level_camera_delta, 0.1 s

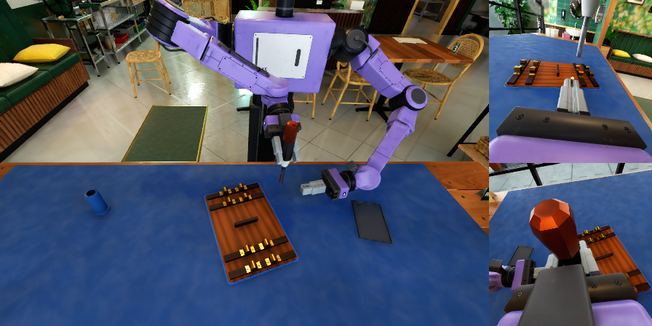R 127 406 466, 14 53 -83, -99 0 -17, 35. L 208 552 481, -98 12 -16, -16 3 99, 3. Base. Camera 634, 1 68 74, 100 -2 0

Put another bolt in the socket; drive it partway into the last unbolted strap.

R500499500500500500491 L459498503500499513503 B500500500
